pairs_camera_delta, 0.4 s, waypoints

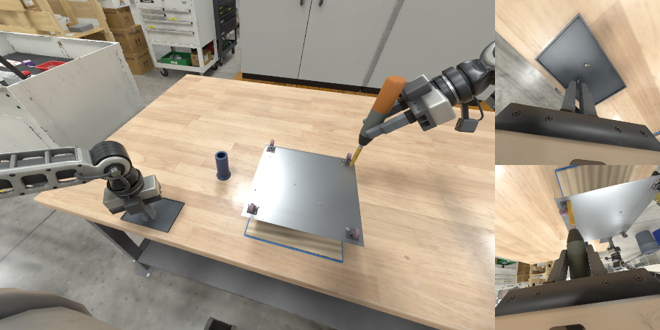R 280 -86 454, -66 39 64, -23 70 -68, 34. L -267 135 545, 0 69 72, 93 -27 26, 8. Base. Head 16 46. Camera 510, 0 -70 -72

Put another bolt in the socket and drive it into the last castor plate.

R: position x=+0 y=+0 z=-1 rotation rx=-0.1 ry=-0.1 rz=+0.0 grip=-34 | L: position x=+0 y=+9 z=+8 rotation rx=+0.0 ry=-0.9 rz=-0.9 grip=+1 | base forward=+0 left=+0 turn_left=+0.0 | head pan=+0.2 tilt=+0.0
